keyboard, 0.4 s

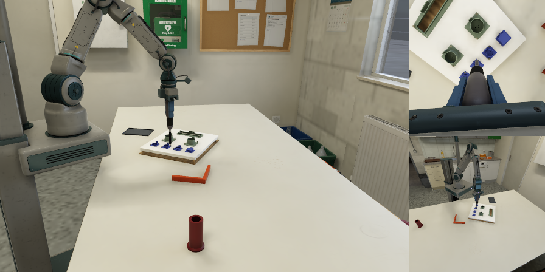R -149 378 1319, 0 100 0, 43 0 -90, 34. Base. Camera 569, 1 34 94, 100 -2 0

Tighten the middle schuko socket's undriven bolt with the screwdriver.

> a1 f4 s1 x10
